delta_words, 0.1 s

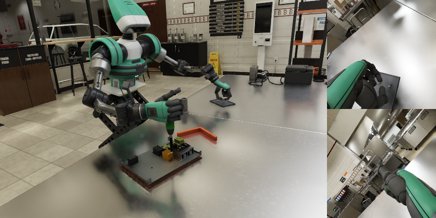R 54 247 801, 88 -6 48, 47 -10 -88, 0, tips 66 95 80, 22 46 77, 5 44 77, -11 42 75, -29 45 75. L 352 454 1425, 0 100 0, -93 0 36, 3, tips 17 -34 106, 18 -60 108, 6 -44 74, -10 -40 66, -21 -39 60. Base. Camera 484, -2 32 95, 100 6 0

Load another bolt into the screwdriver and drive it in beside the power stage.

R down 5 away 1 tipaway 0t498501500i500500497m500501496r500500497l500500499 L right 0 open 1t500500500i500500500m500500500l500500500 B500500500
